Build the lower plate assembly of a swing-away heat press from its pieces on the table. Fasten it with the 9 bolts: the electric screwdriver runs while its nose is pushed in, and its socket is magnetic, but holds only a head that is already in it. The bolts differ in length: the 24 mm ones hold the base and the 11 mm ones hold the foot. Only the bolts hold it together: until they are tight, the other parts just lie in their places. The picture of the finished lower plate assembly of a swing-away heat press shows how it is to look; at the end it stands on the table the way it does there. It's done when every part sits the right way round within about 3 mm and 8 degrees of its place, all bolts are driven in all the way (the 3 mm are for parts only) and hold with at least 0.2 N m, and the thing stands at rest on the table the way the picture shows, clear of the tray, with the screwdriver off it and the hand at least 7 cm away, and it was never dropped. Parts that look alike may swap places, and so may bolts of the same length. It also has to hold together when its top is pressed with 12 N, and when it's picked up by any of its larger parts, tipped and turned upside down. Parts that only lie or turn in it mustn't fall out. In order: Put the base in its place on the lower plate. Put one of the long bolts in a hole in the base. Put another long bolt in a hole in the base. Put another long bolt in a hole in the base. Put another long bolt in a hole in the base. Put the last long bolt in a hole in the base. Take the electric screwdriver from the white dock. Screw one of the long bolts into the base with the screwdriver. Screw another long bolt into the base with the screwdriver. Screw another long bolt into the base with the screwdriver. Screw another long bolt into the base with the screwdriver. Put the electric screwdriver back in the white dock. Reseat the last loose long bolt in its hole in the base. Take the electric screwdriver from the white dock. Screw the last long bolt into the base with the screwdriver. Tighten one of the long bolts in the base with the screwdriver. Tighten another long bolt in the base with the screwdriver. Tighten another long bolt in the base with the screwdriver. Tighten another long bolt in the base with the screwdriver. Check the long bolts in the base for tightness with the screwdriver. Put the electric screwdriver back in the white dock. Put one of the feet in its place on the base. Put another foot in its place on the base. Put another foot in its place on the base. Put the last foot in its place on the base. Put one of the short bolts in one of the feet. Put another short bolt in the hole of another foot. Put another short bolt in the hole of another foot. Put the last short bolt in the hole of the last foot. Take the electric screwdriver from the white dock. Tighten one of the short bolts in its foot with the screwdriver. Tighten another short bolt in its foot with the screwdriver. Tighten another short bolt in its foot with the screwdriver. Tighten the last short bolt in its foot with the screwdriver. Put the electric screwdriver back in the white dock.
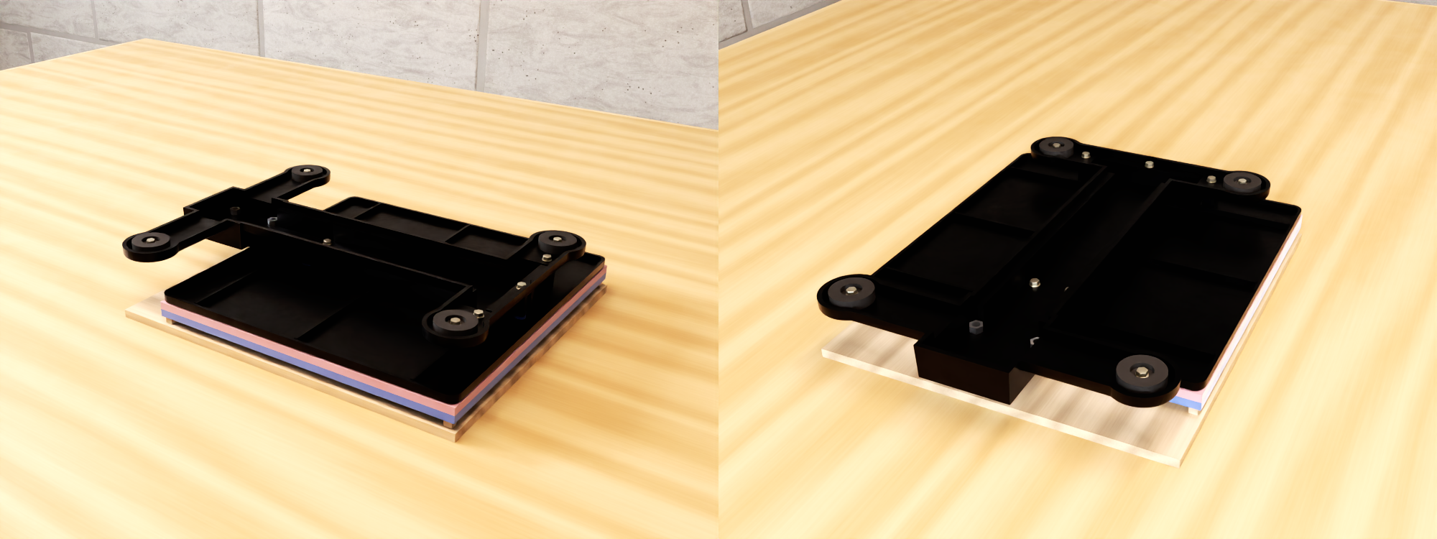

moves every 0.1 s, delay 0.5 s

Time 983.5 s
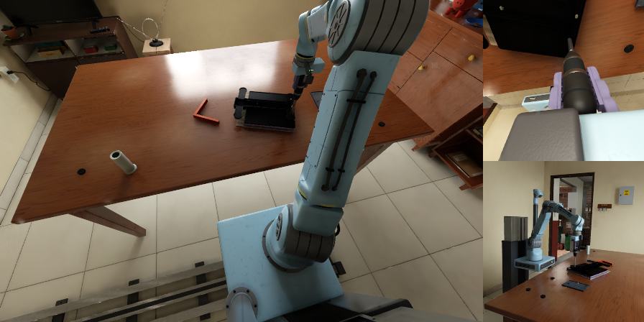C557 R553610404500600501597500523033e547530327

hold
hold
hold
hold
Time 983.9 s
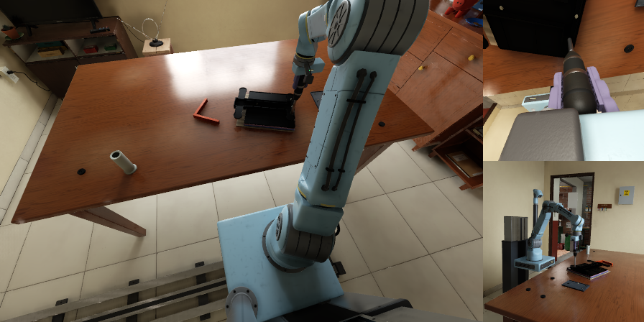C557 R553610404500600501597500523033e547530327

hold
hold
hold
hold
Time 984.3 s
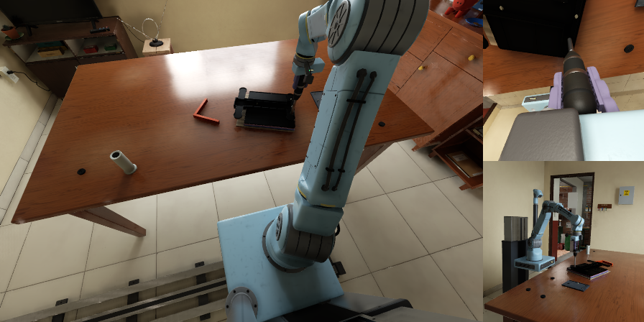C557 R553610404500600501597500523033e547530327

hold
hold
hold
hold
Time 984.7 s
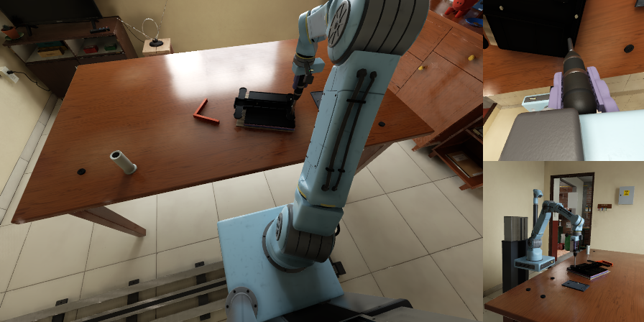C557 R553610404500600501597500523033e547530327

hold
hold
hold
hold
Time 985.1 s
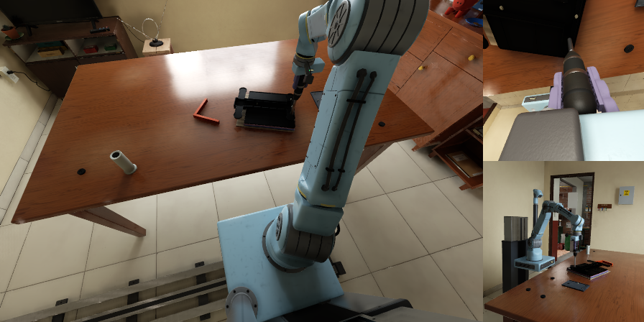C557 R553610404500600501597500523033e547530327

hold
hold
R501501500
R501499500
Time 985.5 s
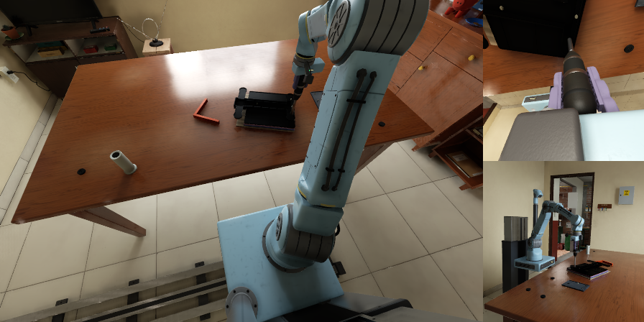C557 R553610404500600501597500523033e547530327

hold
hold
hold
hold
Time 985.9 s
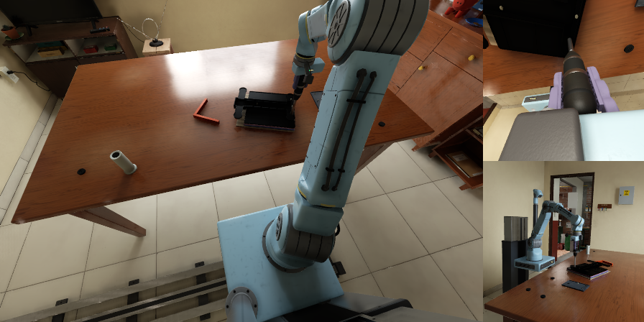C558 R553610404500600501597500523033e547530327

hold
hold
hold
hold
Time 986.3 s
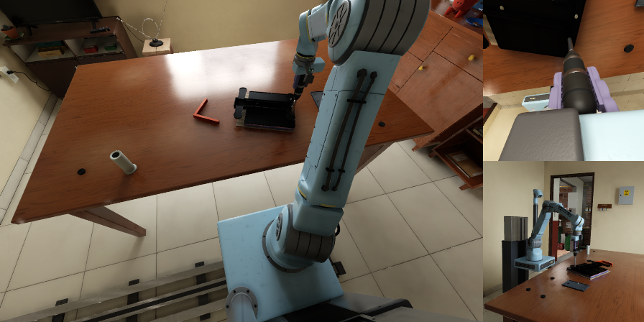C558 R553609404500600501597500523033e547530327

hold
hold
hold
hold
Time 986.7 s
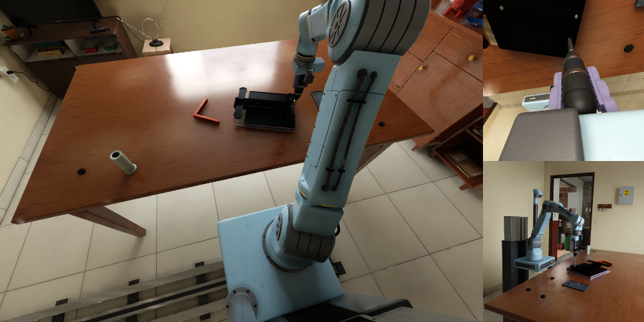C558 R553609404500600501597500523033e547530327

hold
hold
hold
hold
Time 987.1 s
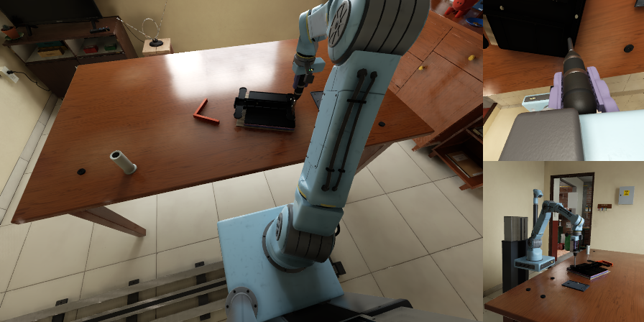C558 R553609404500600501597500523033e548530327

hold
hold
hold
hold
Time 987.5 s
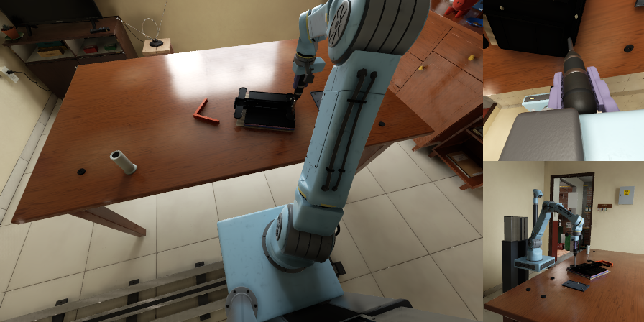C558 R553609404500600501597500523033e548530327

hold
hold
hold
hold
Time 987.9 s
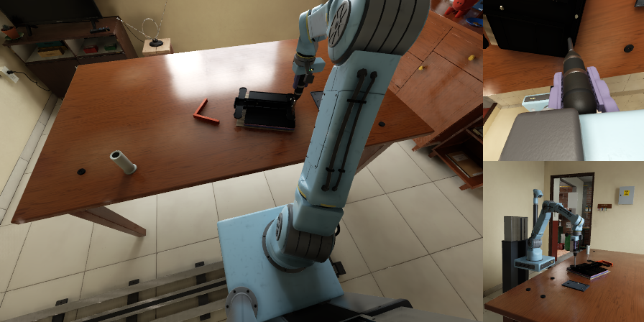C558 R553609404500600501597500523033e547530327

hold
hold
hold
hold
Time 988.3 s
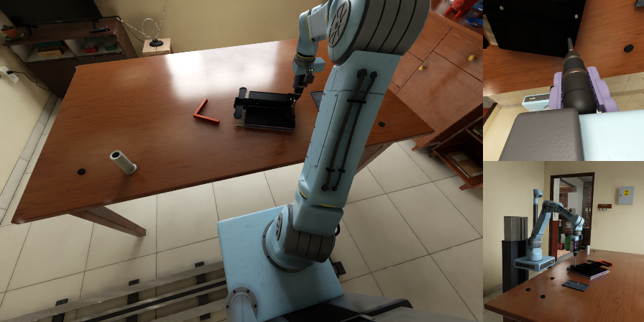C558 R553609404500600501597500523033e548530327

hold
hold
hold
hold
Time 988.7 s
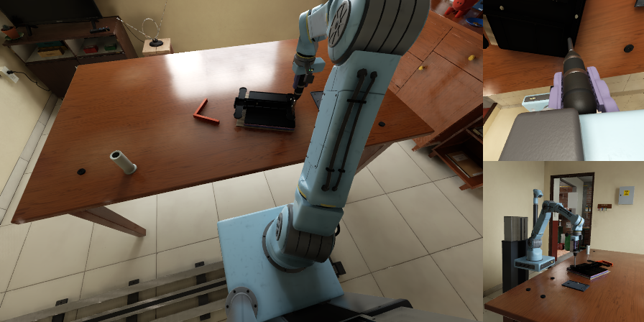C558 R553609404500600501597500523033e547530327

hold
hold
hold
hold
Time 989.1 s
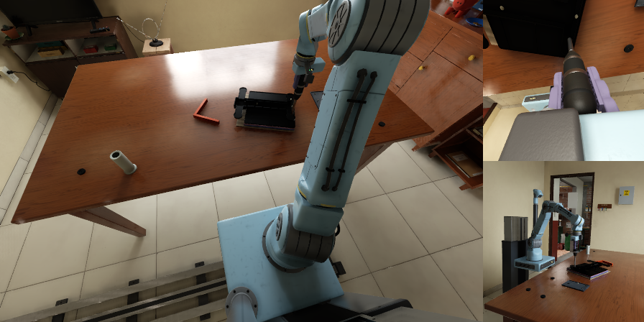C558 R553609404500600501597500523033e547530327

hold
hold
hold
hold
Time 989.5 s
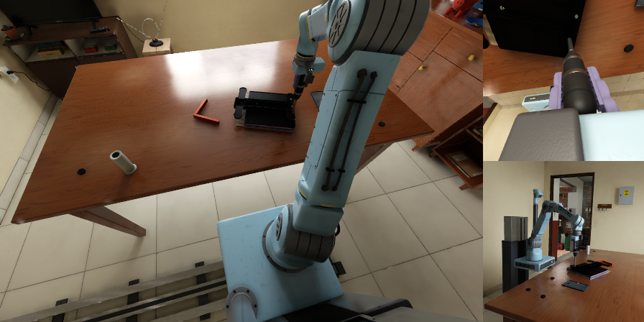C558 R553609404500600501597500523033e547530327

hold
hold
hold
hold
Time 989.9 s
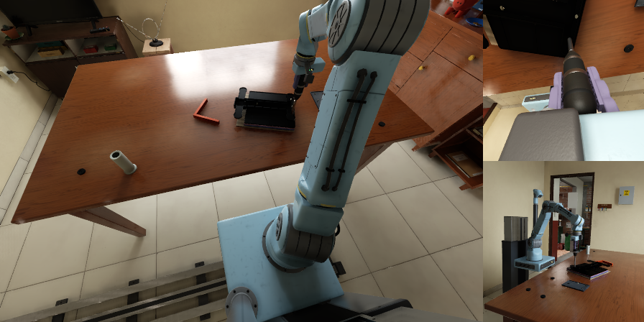C558 R553609404500600501597500523033e547530327

hold
hold
hold
hold
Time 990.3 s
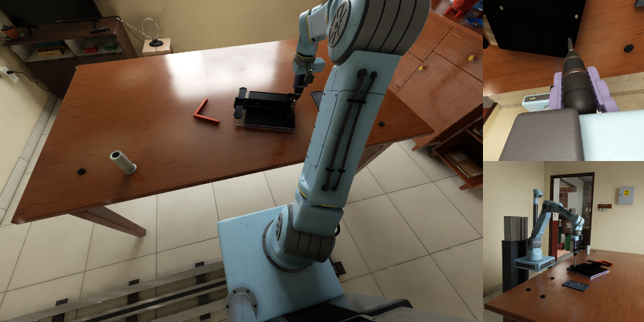C558 R553609404500600501597500523033e548530327

hold
hold
hold
hold
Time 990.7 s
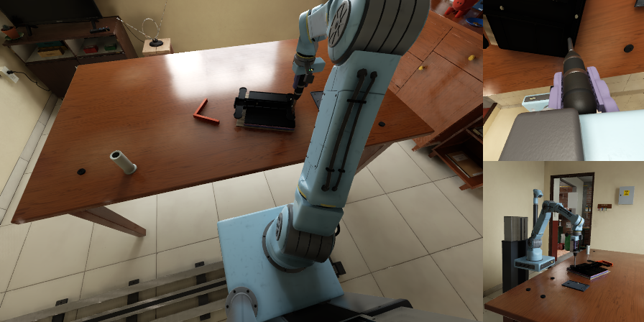C558 R553609404500600501597500523033e547530327

hold
hold
hold
hold
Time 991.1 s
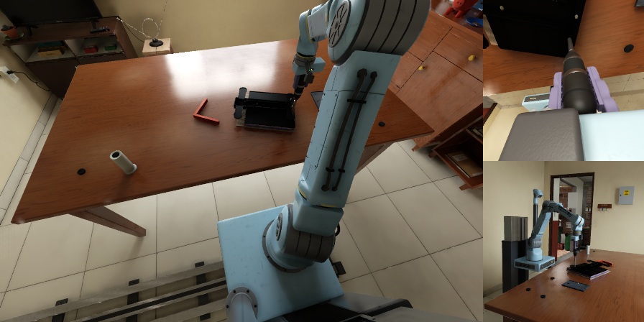C558 R553609404500600501597500523033e547530327

hold
hold
hold
hold
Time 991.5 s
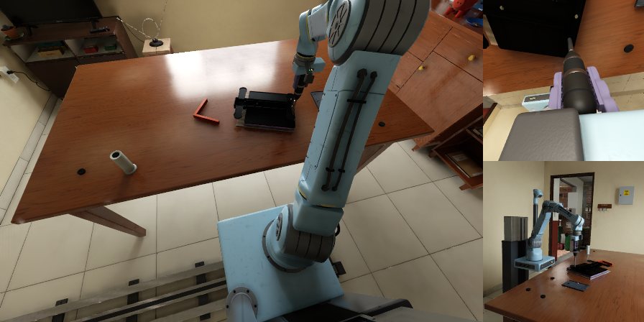C558 R553609404500600501597500523033e547530327

hold
hold
R500502500
R500504500
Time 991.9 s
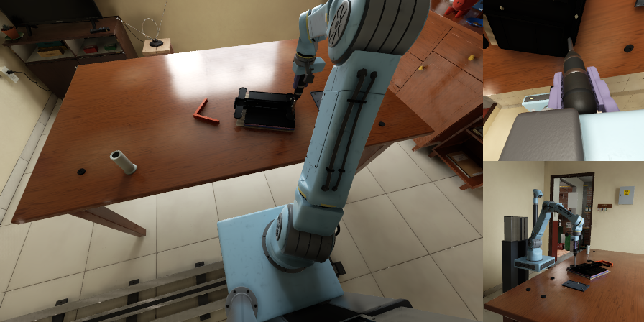C558 R553609404500600501597500523033e547530327

R500505500
hold
R501502500
R501500500
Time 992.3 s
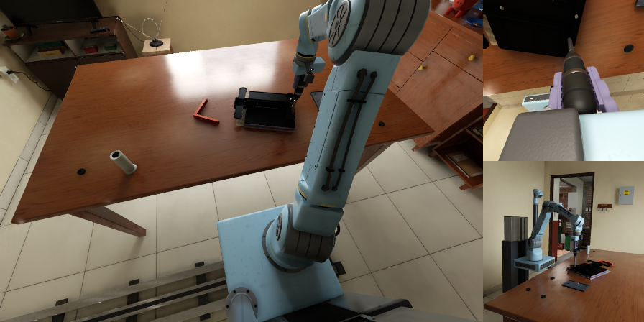C557 R553610404500600501597500523033e547530327

R501499500
R500500500
hold
hold
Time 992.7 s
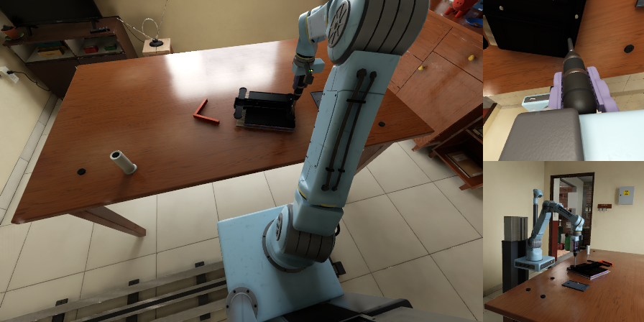C558 R553610404500600501597500523033e547530327

hold
hold
hold
hold
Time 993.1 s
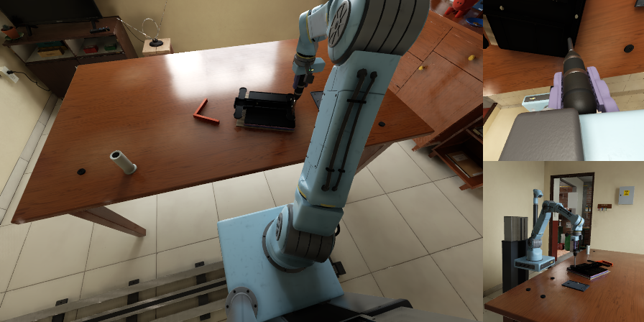C558 R553610404500600501597500523033e547530327

hold
hold
hold
hold
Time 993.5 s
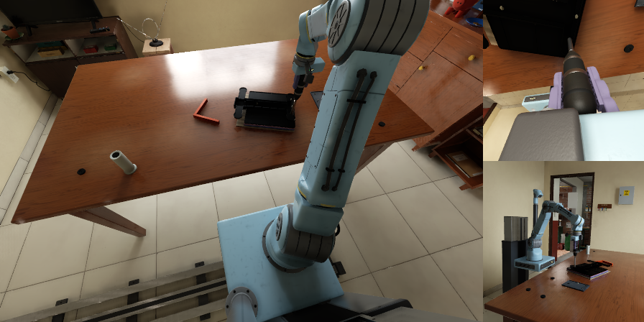C558 R553610404500600501597500523033e547530327

hold
hold
hold
hold
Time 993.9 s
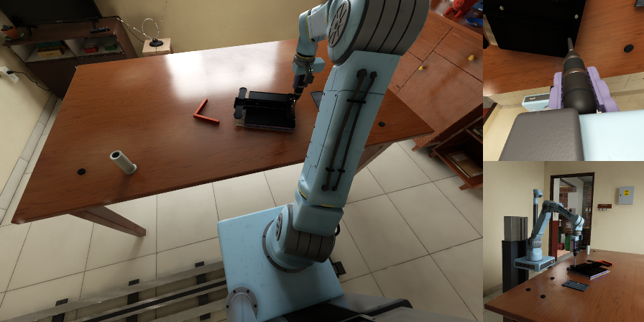C558 R553609404500600501597500523033e547530327

hold
hold
hold
hold
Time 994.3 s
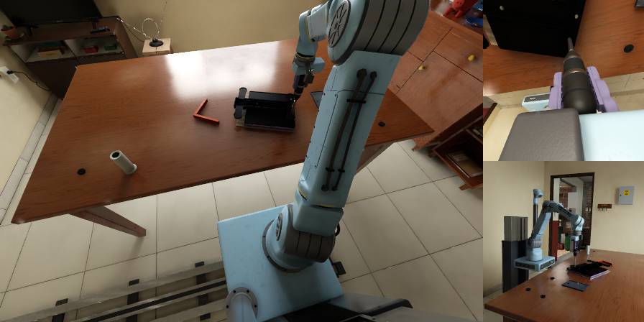C558 R553609404500600501597500523033e547530327

hold
hold
hold
hold
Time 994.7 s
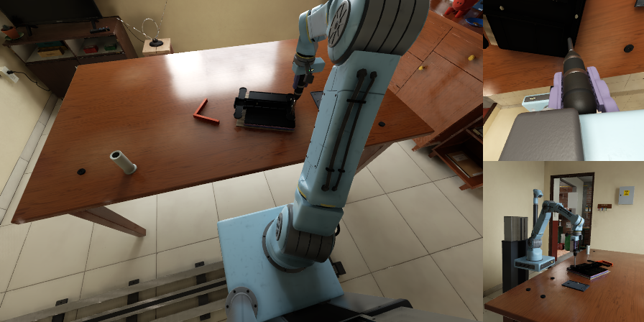C558 R553609404500600501597500523033e547530327

hold
hold
hold
hold
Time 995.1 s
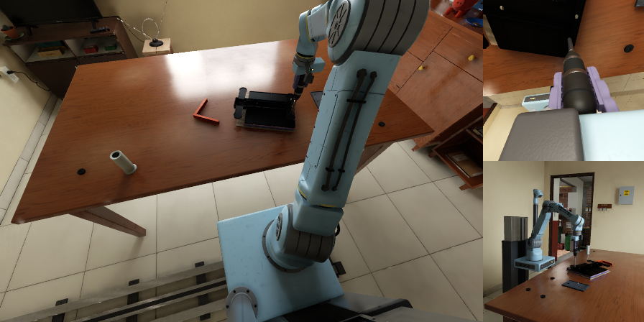C558 R553609404500600501597500523033e547530327

hold
hold
hold
hold
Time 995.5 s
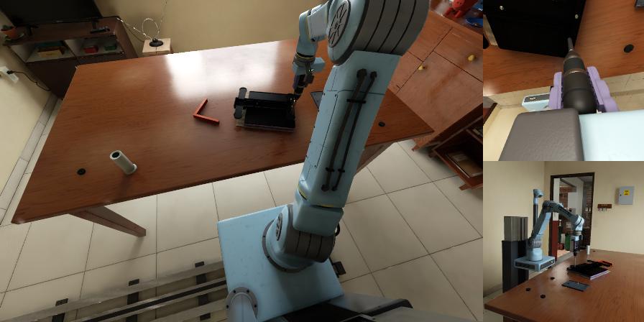C558 R553609404500600501597500523033e547530327

hold
hold
hold
hold
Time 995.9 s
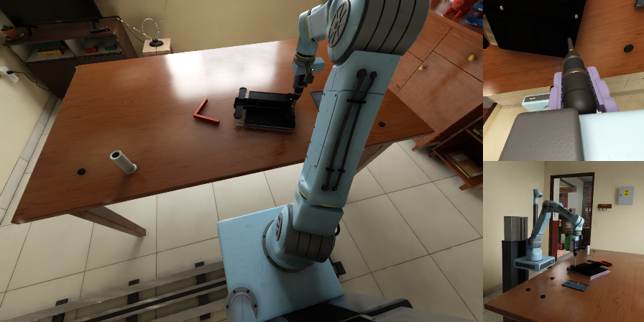C558 R553609404500600501597500523033e547530327

hold
hold
hold
hold
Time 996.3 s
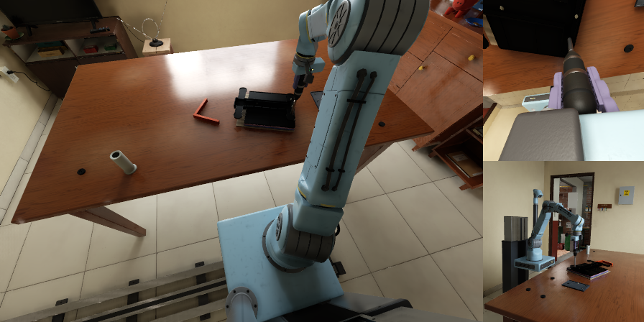C558 R553609404500600501597500523033e547530327

hold
hold
hold
hold
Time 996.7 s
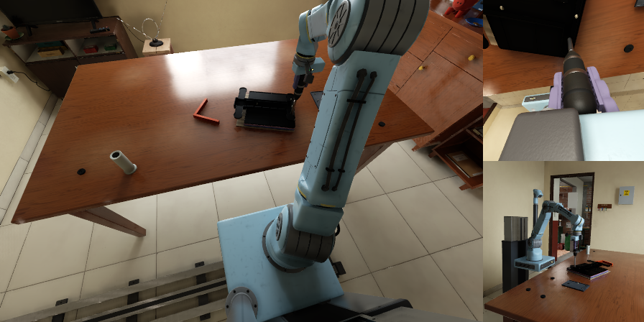C558 R553609404500600501597500523033e547530327

hold
hold
hold
hold
